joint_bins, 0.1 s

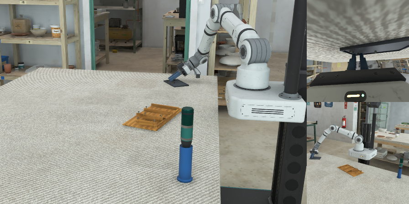R joints 68 65 79 71 59 43, 468 -529 780, 78 24 -58, -29 96 0, 11. Torso joints 480. Base. Camera 301 1738 1335, 11 -95 -30, -99 -12 1

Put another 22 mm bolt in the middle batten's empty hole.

128 129 128 128 128 128 25 128 128 128 128
